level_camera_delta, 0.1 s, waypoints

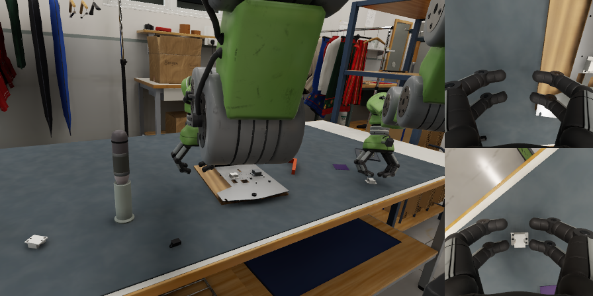R 559 374 896, -3 95 -30, -100 0 10, 29, tips 18 -22 131, 18 22 130, -18 23 131, -18 -23 131. L -66 339 793, -2 100 5, 93 0 37, 35, tips 18 25 131, 18 -25 130, -18 -25 131, -18 25 130. Base. Camera 404, 2 31 95, 100 -6 0

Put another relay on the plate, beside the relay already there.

R500515501502500500499t500500501i500500500m500500500r500500500 L500500500501500500500t500500500i500500500m500499500r500500500 B500500500
